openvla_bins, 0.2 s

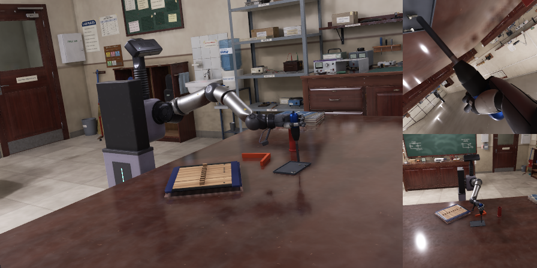R 399 -37 1677, 60 12 -79, 79 -22 57, 0, tips 12 50 97, 18 40 99, 4 30 99, -9 39 95. Base. Camera 526, -11 -97 -20

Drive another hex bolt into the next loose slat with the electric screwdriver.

134 132 122 129 127 131 0 128 128 128 128 128 128 128 128 128 128 128 128 128 128 128
